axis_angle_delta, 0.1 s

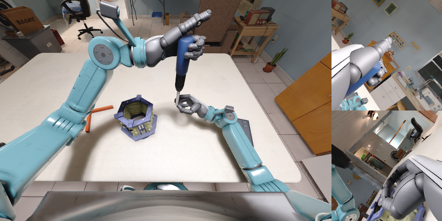R 434 -38 174, -36 91 19, 93 37 2, 0, tips 18 41 106, 19 54 108, 7 45 63. L 397 -86 399, -60 -80 0, -80 60 3, 0, tips 67 -94 80, 22 -45 80, 5 -40 77. Base. Head 0 55. Camera 168 0 524, 57 0 -82, 0 -100 0

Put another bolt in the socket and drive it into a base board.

right position: 0.1 -0.1 0.2; thumb: 0.1 0.3 -0.1; index: 0.1 -0.3 -0.2; middle: 0.0 -0.1 0.1
left position: 0.0 0.0 0.0; rotation: 0.69 -0.73 0.00 0.2; thumb: -0.3 -0.2 0.0; index: 0.0 -0.1 -0.4; middle: 0.0 -0.1 -0.5
